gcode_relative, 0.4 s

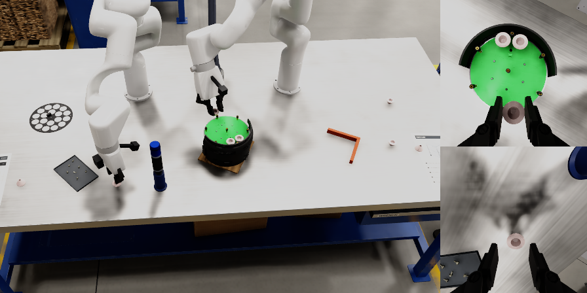R 559 -385 68, 0 1 -100, 83 55 0, 44. L 365 -18 183, 39 22 -89, 49 -87 1, 31. Camera 1558 -116 1337, -65 7 -75, 8 100 2

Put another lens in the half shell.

T1 G91 G1 X0.0 Y0.1 Z0.0
T2 G91 G1 X0.1 Y0.5 Z-4.1 A0.0 B0.0 C0.0 S14.8
